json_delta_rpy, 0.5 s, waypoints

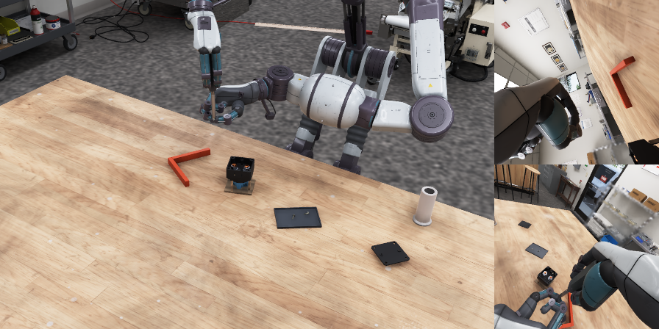R 645 -107 1047, -3 3 -100, 83 55 -1, 24, tips 15 33 153, 34 78 154, 8 77 154. L 647 -101 922, 97 21 -14, -23 96 -13, 0, tips 24 -51 133, 28 -66 135, 9 -55 83. Base. Camera 1772 676 1699, -71 -42 -56, -52 85 3

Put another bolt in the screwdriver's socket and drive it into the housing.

{"right": {"position": {"x": 0.5, "y": -0.1, "z": 1.1}, "rotation": {"roll": 0.1, "pitch": 0.0, "yaw": 3.8}, "grip": 0.07, "thumb": {"thumb_x": 5.3, "thumb_y": 31.9, "thumb_z": -10.9}, "index": {"index_x": -3.1, "index_y": -13.1, "index_z": -4.2}, "middle": {"middle_x": -0.8, "middle_y": -16.1, "middle_z": -7.1}}, "left": {"position": {"x": 0.0, "y": 0.0, "z": 2.0}, "thumb": {"thumb_x": 0.9, "thumb_y": -3.9, "thumb_z": -2.1}, "index": {"index_x": 0.1, "index_y": 1.1, "index_z": -0.6}, "middle": {"middle_x": 0.0, "middle_y": 0.0, "middle_z": 0.1}}, "base": {"forward": 0.1, "left": 0.0, "turn_left": 0.0}}
